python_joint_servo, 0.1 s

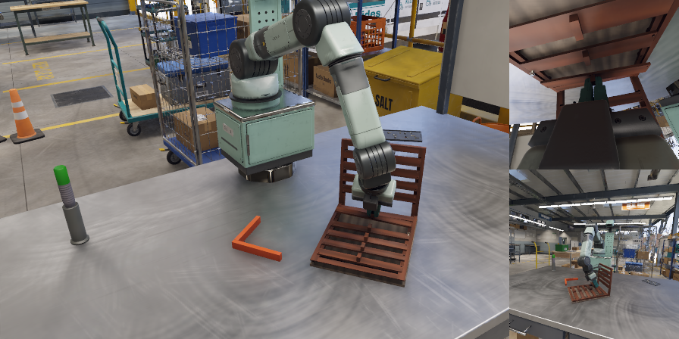R joints 1 62 2 90 26 51 33, 449 61 53, -34 37 -87, -79 -62 5, 7. Camera 1164 -625 656, -80 40 -44, 47 88 -6
arm.servo_j([0.012, 1.090, 0.041, 1.571, 0.451, 0.895, 0.575])
arm.gripper.move(0.007)

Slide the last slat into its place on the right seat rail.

arm.servo_j([0.012, 1.096, 0.041, 1.568, 0.451, 0.892, 0.574])
arm.gripper.move(0.004)
